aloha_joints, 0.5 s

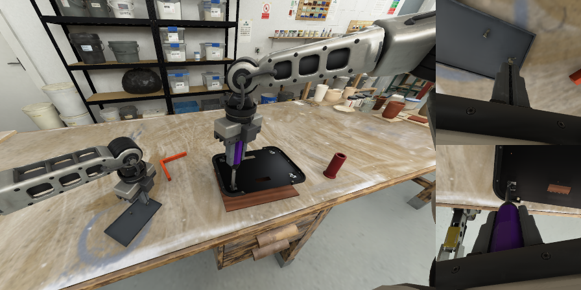R joints 130 43 -124 111 -65 76 42, 403 -184 216, 0 1 -100, 26 -97 -1, 29. L joints 79 25 -91 87 -107 84 117, 493 95 51, 11 6 -99, 80 -60 5, 2. Torso joints 351. Base. Head -20 35. Camera 123 -31 481, 77 -28 -57, -34 -94 0
[1.382, 0.433, -1.592, 1.523, -1.859, 1.468, 2.044, 0.01, 2.268, 0.750, -2.159, 1.944, -1.131, 1.334, 0.731, 0.26, 0.351, 0.000, 0.000, 0.000, -0.351, 0.612]

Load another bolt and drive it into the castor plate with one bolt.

[1.415, 0.424, -1.640, 1.646, -1.942, 1.443, 1.837, 0.00, 2.266, 0.752, -2.160, 1.945, -1.134, 1.332, 0.730, 0.00, 0.351, 0.000, 0.000, 0.000, -0.349, 0.612]
